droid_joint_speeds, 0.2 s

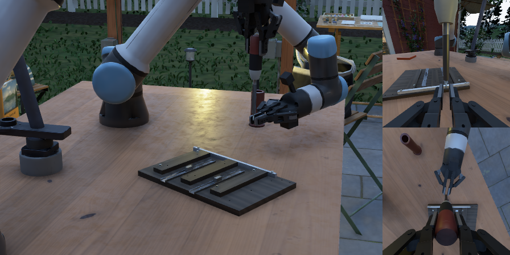R joints 46 37 50 88 90 -14, 483 214 1051, 1 2 -100, 87 -50 0, 31. L joints -13 40 93 51 53 6, 497 232 859, -64 -76 -12, -76 65 0, 11. Camera 687 -1263 1324, -23 92 -31, 97 24 0

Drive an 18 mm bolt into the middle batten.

[0.00, 0.01, -0.07, -0.07, 0.00, 0.00, 0.88, 0.00, 0.00, 0.00, 0.00, 0.00, 0.00, 0.87]
